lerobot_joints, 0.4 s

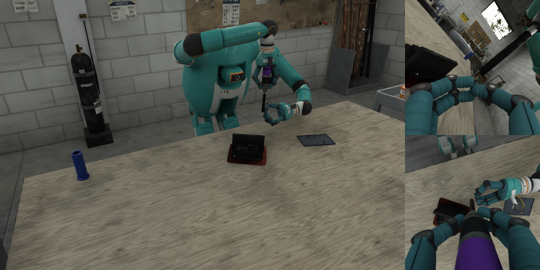R joints 122 44 -71 97 109 -95 4, 439 -2 271, -3 4 -100, 21 98 3, 20, tips 0 -20 145, 12 16 146, -12 20 145. L joints 42 44 -32 99 -44 50 -131, 436 11 124, -3 -100 3, -68 4 73, 0, tips 0 5 128, 12 -6 129, -12 -3 130. Torso joints 420. Base. Camera 1411 -722 664, -81 35 -47, 41 91 -3
{"right_j1.pos": 122.5, "right_j2.pos": 43.9, "right_j3.pos": -71.1, "right_j4.pos": 97.1, "right_j5.pos": 109.0, "right_j6.pos": -94.6, "right_j7.pos": 4.2, "right_grip.pos": 16, "right_thumb_x.pos": 0.0, "right_thumb_y.pos": -19.7, "right_thumb_z.pos": 144.9, "right_index_x.pos": 11.5, "right_index_y.pos": 15.8, "right_index_z.pos": 145.6, "right_middle_x.pos": -11.5, "right_middle_y.pos": 19.8, "right_middle_z.pos": 145.3, "left_j1.pos": 42.1, "left_j2.pos": 43.7, "left_j3.pos": -32.2, "left_j4.pos": 99.3, "left_j5.pos": -43.7, "left_j6.pos": 50.4, "left_j7.pos": -131.3, "left_grip.pos": 0, "left_thumb_x.pos": 0.0, "left_thumb_y.pos": 5.1, "left_thumb_z.pos": 128.3, "left_index_x.pos": 11.5, "left_index_y.pos": -6.4, "left_index_z.pos": 129.5, "left_middle_x.pos": -11.5, "left_middle_y.pos": -3.3, "left_middle_z.pos": 129.7, "t1.pos": 420.3, "forward.pos": 0.0, "left.pos": 0.0, "turn_left.pos": 0.0}

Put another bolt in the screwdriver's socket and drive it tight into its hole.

{"right_j1.pos": 122.6, "right_j2.pos": 43.9, "right_j3.pos": -71.1, "right_j4.pos": 97.0, "right_j5.pos": 109.1, "right_j6.pos": -94.7, "right_j7.pos": 4.2, "right_grip.pos": 5, "right_thumb_x.pos": 0.0, "right_thumb_y.pos": 7.9, "right_thumb_z.pos": 131.6, "right_index_x.pos": 11.5, "right_index_y.pos": -4.0, "right_index_z.pos": 136.6, "right_middle_x.pos": -11.5, "right_middle_y.pos": -6.3, "right_middle_z.pos": 133.2, "left_j1.pos": 42.8, "left_j2.pos": 42.7, "left_j3.pos": -33.2, "left_j4.pos": 99.8, "left_j5.pos": -44.9, "left_j6.pos": 48.8, "left_j7.pos": -130.6, "left_grip.pos": 0, "left_thumb_x.pos": 0.0, "left_thumb_y.pos": 3.9, "left_thumb_z.pos": 127.6, "left_index_x.pos": 11.5, "left_index_y.pos": -5.0, "left_index_z.pos": 128.9, "left_middle_x.pos": -11.5, "left_middle_y.pos": -1.2, "left_middle_z.pos": 128.7, "t1.pos": 420.4, "forward.pos": 0.0, "left.pos": 0.0, "turn_left.pos": 0.0}
